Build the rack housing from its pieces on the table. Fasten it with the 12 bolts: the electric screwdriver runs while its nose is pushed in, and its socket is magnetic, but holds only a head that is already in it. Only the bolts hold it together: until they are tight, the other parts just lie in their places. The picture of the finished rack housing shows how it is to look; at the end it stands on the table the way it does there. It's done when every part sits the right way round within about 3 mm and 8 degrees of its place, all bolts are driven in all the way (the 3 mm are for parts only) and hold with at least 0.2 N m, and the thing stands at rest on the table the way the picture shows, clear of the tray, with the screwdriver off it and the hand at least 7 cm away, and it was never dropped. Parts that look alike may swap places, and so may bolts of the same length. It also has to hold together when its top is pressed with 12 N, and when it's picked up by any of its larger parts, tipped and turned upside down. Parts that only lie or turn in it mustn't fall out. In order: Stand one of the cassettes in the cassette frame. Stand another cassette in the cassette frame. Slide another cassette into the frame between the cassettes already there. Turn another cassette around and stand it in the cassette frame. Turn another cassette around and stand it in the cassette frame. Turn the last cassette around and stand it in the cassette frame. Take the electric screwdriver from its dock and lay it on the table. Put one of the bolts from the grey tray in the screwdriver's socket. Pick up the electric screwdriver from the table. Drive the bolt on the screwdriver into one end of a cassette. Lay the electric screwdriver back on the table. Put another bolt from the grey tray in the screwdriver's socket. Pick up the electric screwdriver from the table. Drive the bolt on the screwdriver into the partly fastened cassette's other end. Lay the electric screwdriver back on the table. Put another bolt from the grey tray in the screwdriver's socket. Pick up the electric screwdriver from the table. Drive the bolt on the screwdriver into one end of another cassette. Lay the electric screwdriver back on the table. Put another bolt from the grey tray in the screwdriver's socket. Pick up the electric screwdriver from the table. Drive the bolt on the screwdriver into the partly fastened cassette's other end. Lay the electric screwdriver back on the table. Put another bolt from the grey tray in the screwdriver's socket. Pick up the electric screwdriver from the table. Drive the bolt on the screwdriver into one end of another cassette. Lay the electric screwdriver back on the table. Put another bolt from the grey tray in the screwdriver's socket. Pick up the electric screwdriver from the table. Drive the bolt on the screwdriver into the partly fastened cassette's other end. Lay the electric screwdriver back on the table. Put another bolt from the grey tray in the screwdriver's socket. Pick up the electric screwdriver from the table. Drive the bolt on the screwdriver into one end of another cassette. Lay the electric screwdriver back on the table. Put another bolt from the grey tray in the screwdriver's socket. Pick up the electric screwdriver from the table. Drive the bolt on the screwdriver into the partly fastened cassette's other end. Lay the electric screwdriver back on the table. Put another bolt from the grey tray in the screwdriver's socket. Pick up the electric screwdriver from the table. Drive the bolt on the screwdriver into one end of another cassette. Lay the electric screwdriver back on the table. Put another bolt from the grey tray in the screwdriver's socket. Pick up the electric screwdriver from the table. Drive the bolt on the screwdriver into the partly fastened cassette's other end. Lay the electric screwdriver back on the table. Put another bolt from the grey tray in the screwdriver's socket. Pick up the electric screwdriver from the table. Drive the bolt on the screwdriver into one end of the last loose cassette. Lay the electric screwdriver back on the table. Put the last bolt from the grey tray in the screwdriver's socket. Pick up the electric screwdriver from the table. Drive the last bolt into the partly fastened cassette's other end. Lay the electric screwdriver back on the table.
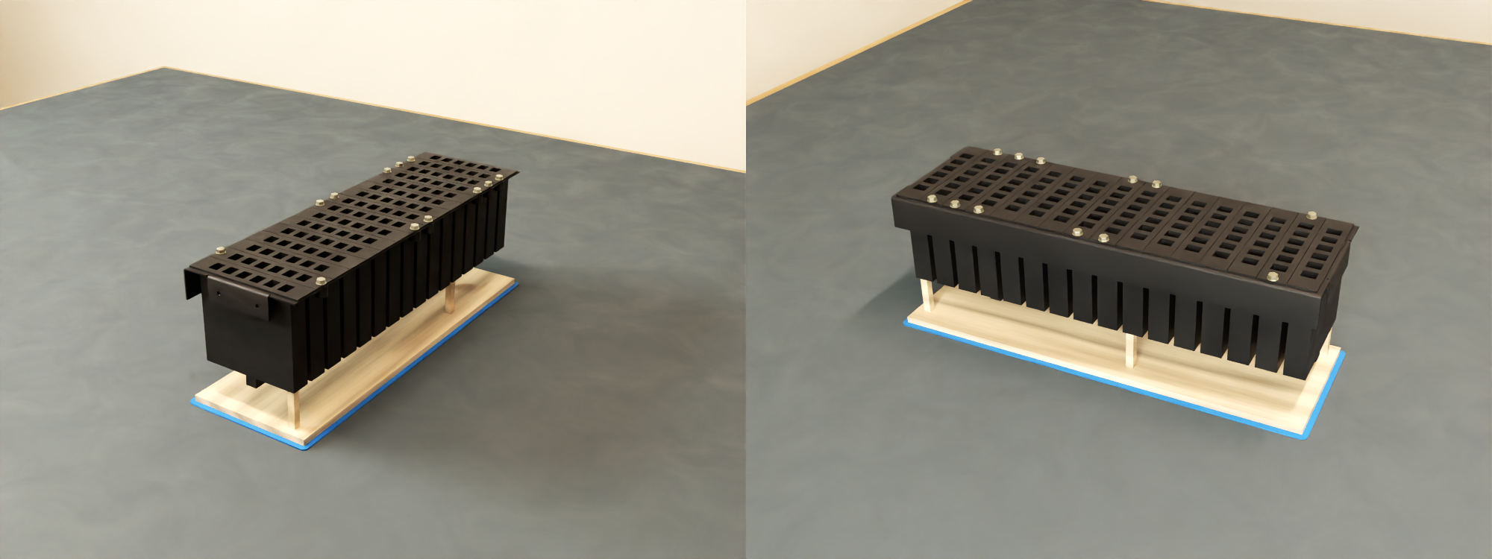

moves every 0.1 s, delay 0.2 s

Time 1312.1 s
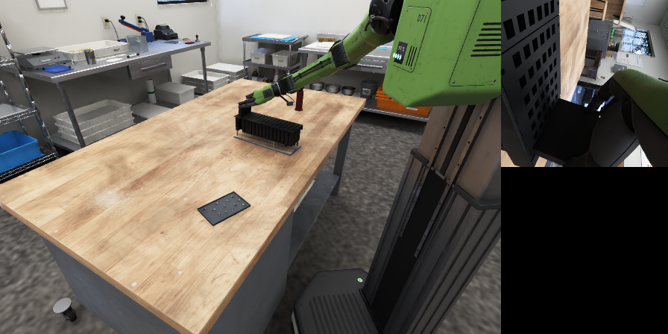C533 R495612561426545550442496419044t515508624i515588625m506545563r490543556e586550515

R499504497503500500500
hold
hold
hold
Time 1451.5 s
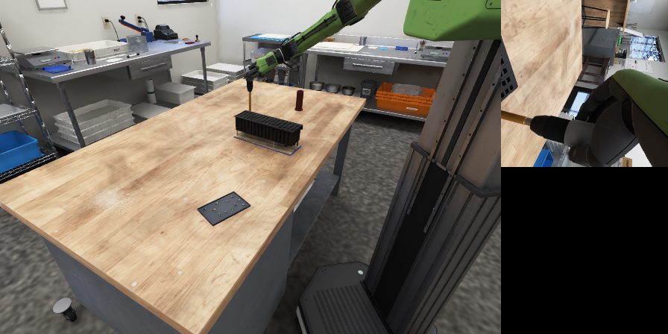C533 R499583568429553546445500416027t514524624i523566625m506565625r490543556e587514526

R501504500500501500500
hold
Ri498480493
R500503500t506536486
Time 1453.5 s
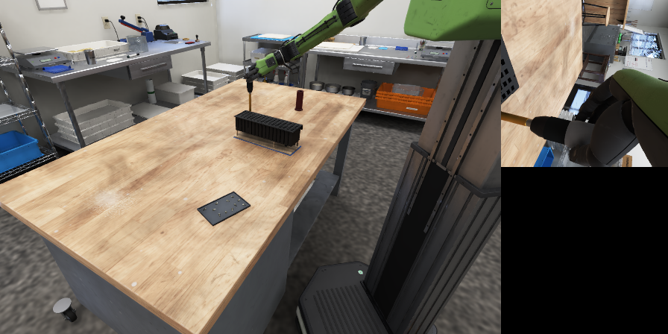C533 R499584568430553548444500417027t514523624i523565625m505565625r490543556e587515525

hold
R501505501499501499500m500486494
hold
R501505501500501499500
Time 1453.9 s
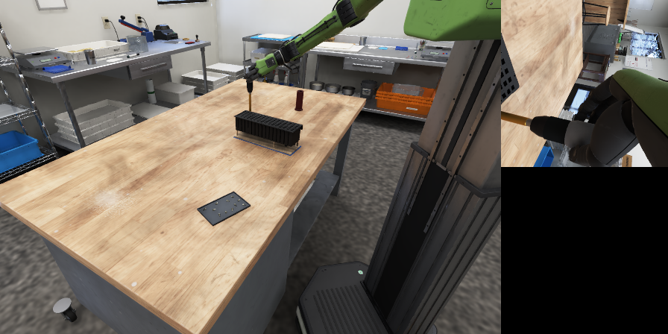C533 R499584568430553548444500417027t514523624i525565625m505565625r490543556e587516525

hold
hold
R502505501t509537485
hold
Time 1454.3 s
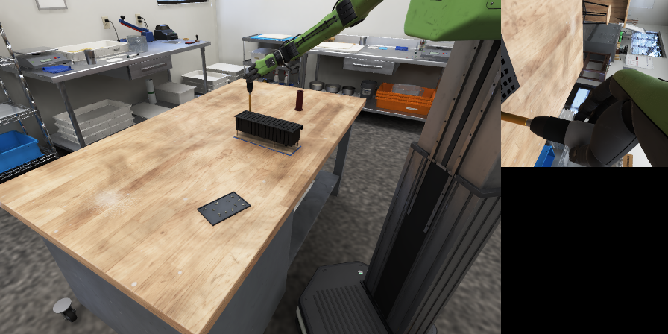C533 R499584568430553548443500418027t514523624i525565625m505565625r490543556e587515525

hold
Rt510537486
hold
hold
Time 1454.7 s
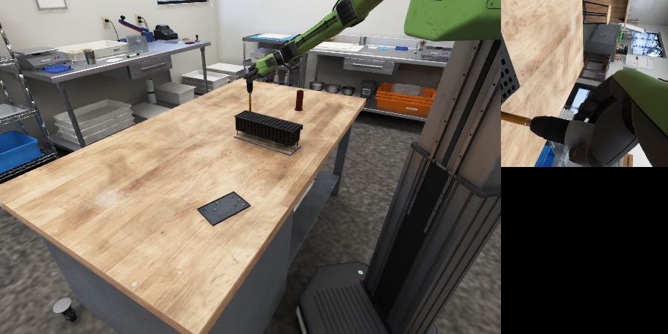C533 R499584568430553548443500418027t514523624i525565625m505565625r490543556e587516525

hold
hold
hold
hold
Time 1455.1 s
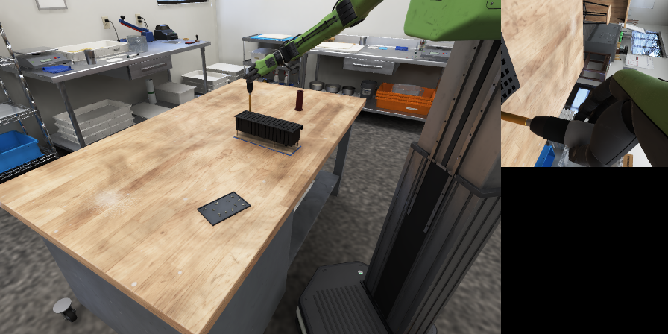C533 R499584568430553548443500418027t515523624i525565625m506564625r490543556e587516525

hold
Rt511538485m500487495
Rt512539485i496483494m500488496
Ri496481493
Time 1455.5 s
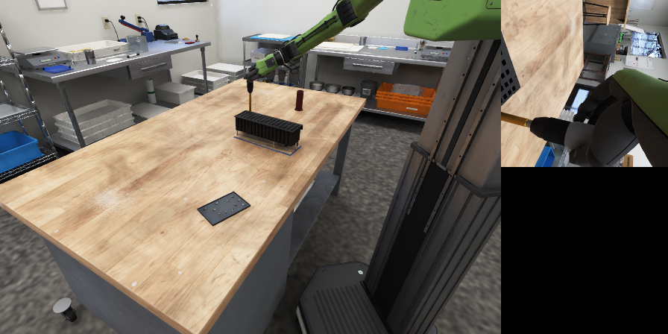C533 R499584568430553548444500417027t514522625i525564625m506564625r490543556e587516525

hold
hold
hold
hold
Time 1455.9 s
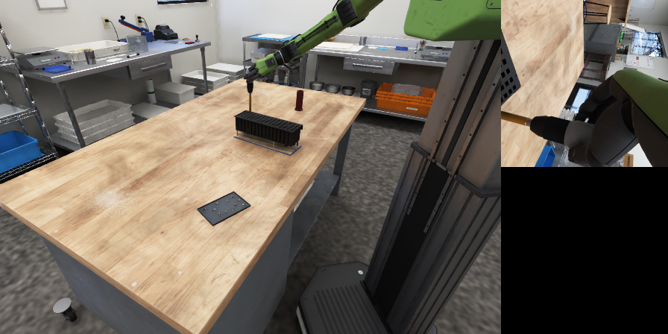C533 R499584568430553548443501418027t515523625i524565625m506564625r490543556e587515525

hold
Rm499486494
hold
R501502500499499500500
R501499500
R501498501500499500500
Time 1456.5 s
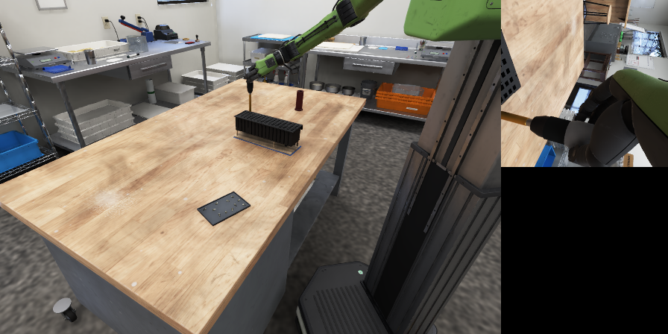C533 R499584568431553549443501418027t515523625i524565625m505564625r490543556e587515525

R501498500500498500500
R501498500m501487494
R500497500499498500500
R500496500
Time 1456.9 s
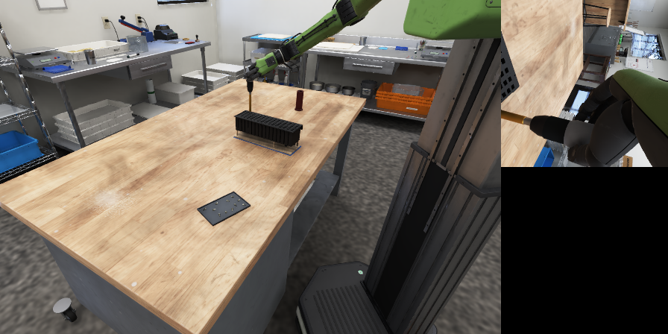C533 R499583568429553547445501417027t516523625i524565625m505564625r490543556e587514526

R499494500500498500500
R500493499500498501500t507538485i496479492
R501492498500497501500
R502492499500497500500t502537485m499488495
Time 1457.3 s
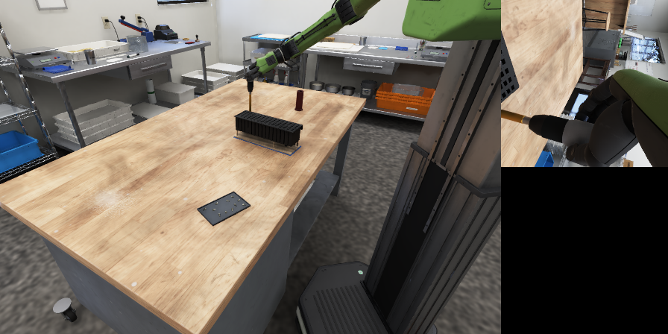C533 R499582569429554545447501415027t518523625i525566626m507564625r490543556e587513526

R501491500500497500500
R500491500499497500500t499536486
R500491500500497500500
Rt499536486
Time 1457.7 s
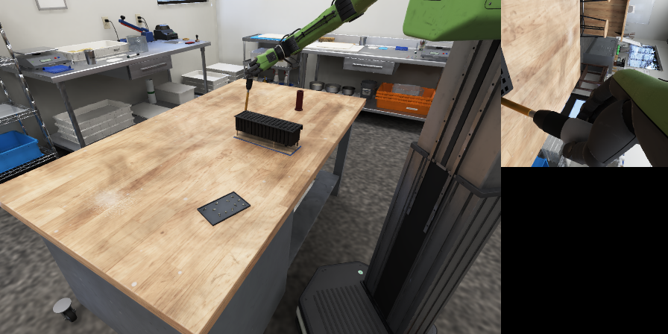C533 R499579568426553542451500413026t522524624i523567626m506563625r490543556e586511527

Rt499536486
R501499499
Rt499536486
hold
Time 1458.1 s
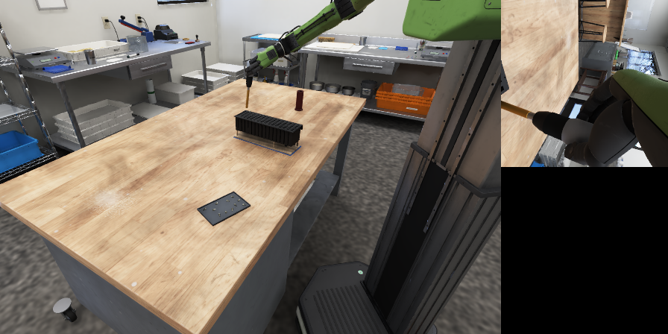C533 R499577568425553539454500411027t520524624i523567626m506564625r490543556e586510528

hold
Ri498478492
hold
Rt501536486
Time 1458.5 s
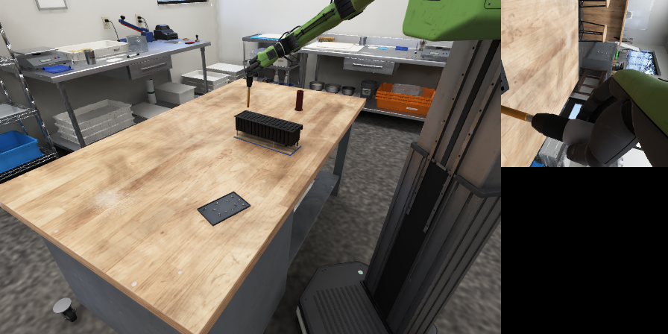C533 R499577569425553539453500411027t517524624i523567626m506564625r490543556e586510528

hold
Rt501536486m500486494
hold
Rt501536486
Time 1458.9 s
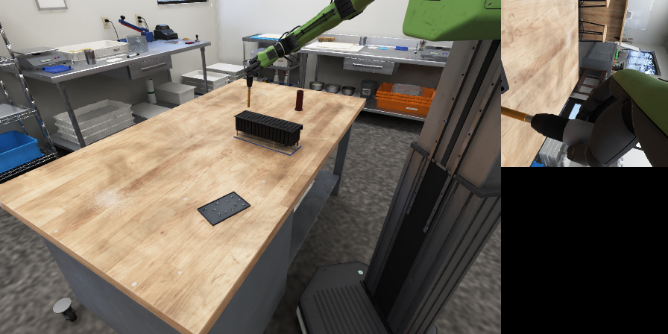C533 R499577568425553540453500412027t517524624i523567626m506565626r490543556e586510528

hold
Rt501536486
hold
hold
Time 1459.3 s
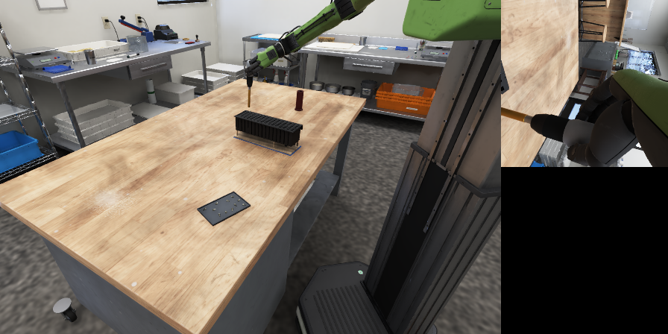C533 R499577568425553540453500412027t516524624i524567626m507565626r490543556e586510528

Rt501536486
hold
hold
Rt500536486
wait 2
Ri498479493
hold
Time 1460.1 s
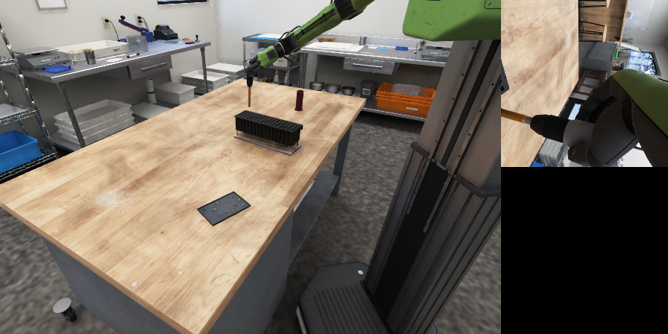C533 R499577568425553539453500412027t515524624i524566625m507565626r490543556e586510528

Rt502536486i497480493
hold
hold
hold
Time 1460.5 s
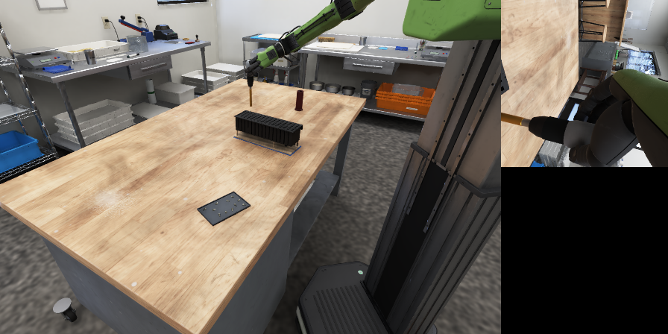C533 R499577568425553539453500412027t514523624i525565625m507565626r490543556e586510528

Rt504536486
hold
hold
hold
hold
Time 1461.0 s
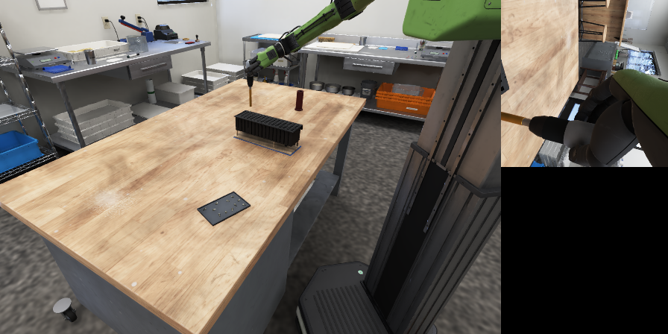C533 R499577568425553539453500412027t514523624i525565625m507565626r490543556e586510528

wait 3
Rt504537486
hold
hold
Rt504535487i497481494
R501493500500498500500t504531489i497483494m499488495
R501485501499496500500t504529491i497484495m499489496
R500479503498495502500t503527492i497485495m499490496
R498477504497496505500t502526492i497486495m499491496
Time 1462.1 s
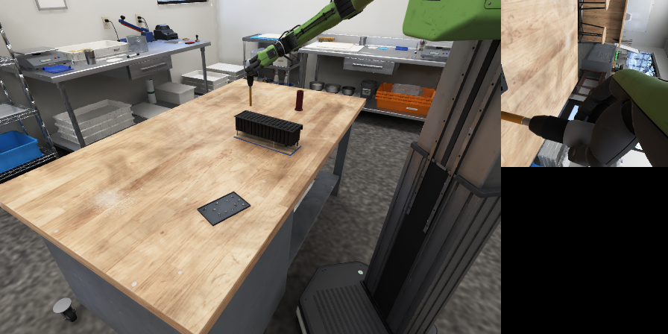C533 R499575569424554538455500411027t515523625i525566626m507565626r490543556e586509528

R498478504497497507500t502525493i497486496
R499482502497497506500t502524493
R500487501498498504500i498486496m500492497
R500490501499499503500t502523494
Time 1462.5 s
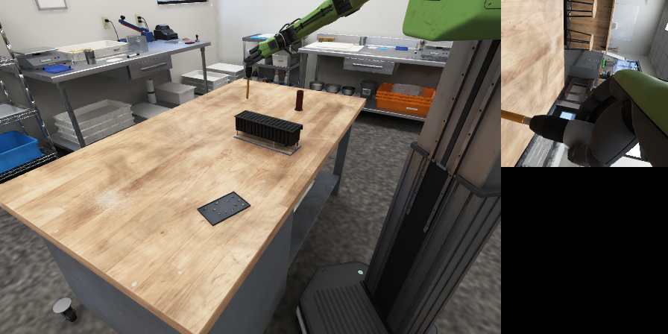C533 R499566570419549531461493408028t516523625i524566626m506565626r490543555e583507528

hold
R501498499500500501500
Rt502523494i498487496
hold
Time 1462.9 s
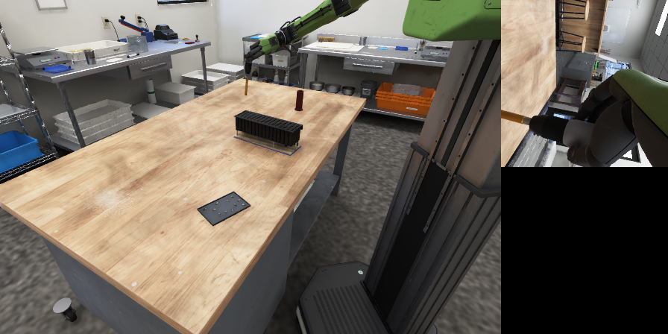C533 R498563571417547529463490408028t516523625i525566626m507565626r490543556e582508528

Rt502522494
R500499500
R500505500
R500513499e500514500
R500520499e500521500
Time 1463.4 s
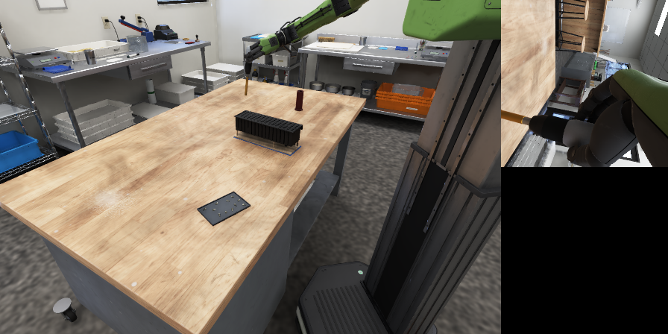C533 R499563571416547529463490408028t516523625i525566626m507565626r490543556e582508528

R500520500e499522500
R500517500e499519500
R500508500
hold
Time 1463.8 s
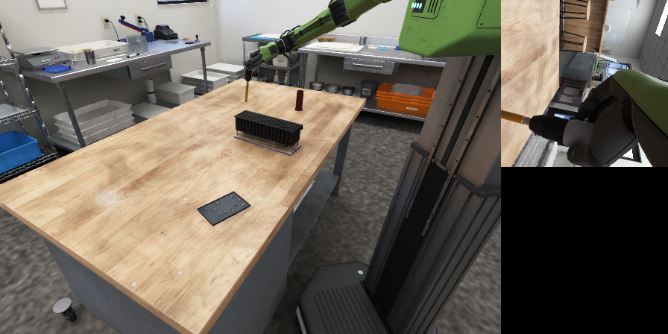C533 R499572570416547529463490408028t516523625i525566626m507565626r490543556e582516528

hold
hold
hold
hold
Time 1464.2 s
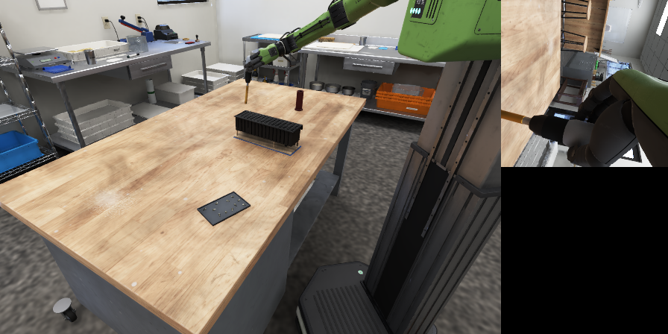C533 R499573570416547529463490408028t516523625i525566626m507565626r490543556e582518528

hold
hold
hold
R500498498496500499500
R498496495491501498500
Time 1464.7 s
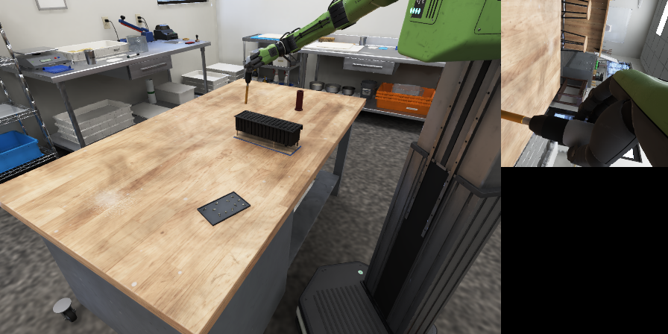C533 R499573570417547529463490408028t516523625i525566626m507565626r490543556e582518528

R492499490485504497500
R484504483481508497500
R480516476479511496500
R480527472480513496500i497487496
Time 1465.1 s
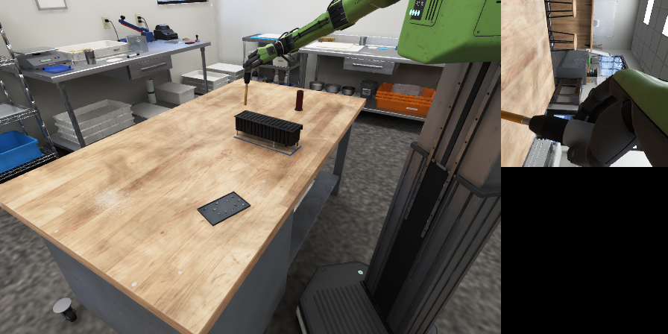C533 R496573567419554524458476412028t516523625i525566626m507565626r490543556e582518528

R483535469481514496500
R484535468482514497500
R485534467482513497500
R485532466483513496500
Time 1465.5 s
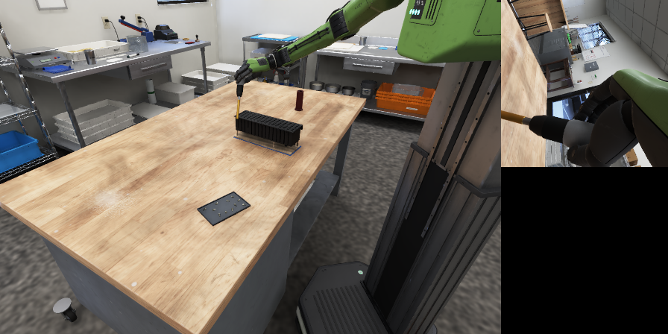C533 R488586555427565521441456432028t516523625i524566626m507565626r490543555e583526525

R485530464483513496500
R485528462482513496500
R485526460482513496500
R485522457483512496500
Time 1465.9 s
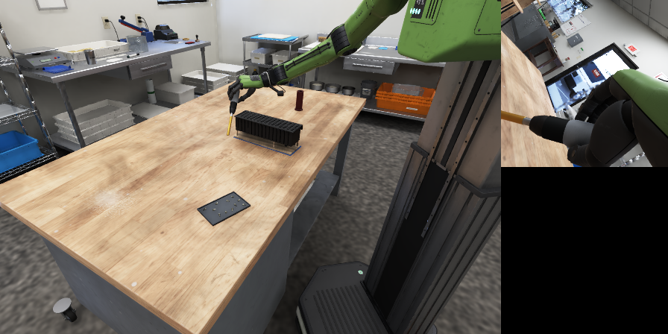C533 R482600540434574517428445459028t516523625i524566626m507565626r490543555e584538518

R486518456483511496500
R486516457482511496500t502522494
R487515456482512496500
R488513454482511495500
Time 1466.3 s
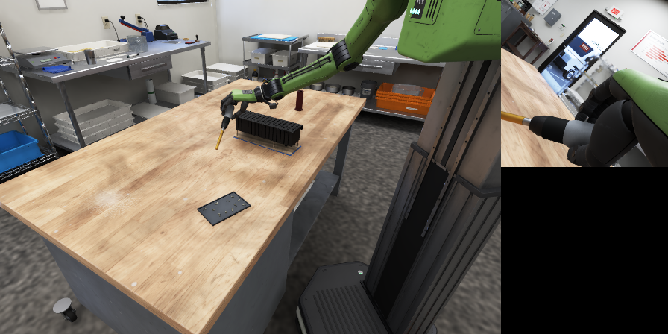C533 R475610522441580508419442488028t516523625i524566626m507565626r490543555e584549509

R488510453482511495500
R488509453481512494500
R488511454481512493500
R487515455482512492500
